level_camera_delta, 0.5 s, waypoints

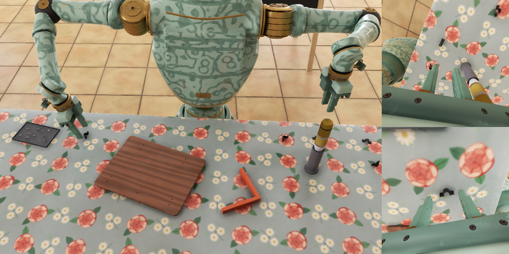R -415 976 961, 27 96 -2, 8 0 100, 52. L 443 820 915, -1 100 1, 20 1 -98, 28. Base. Camera 1012, -1 71 71, 100 1 0

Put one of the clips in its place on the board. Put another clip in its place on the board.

R500500500 L669612504499564500500 B500500500
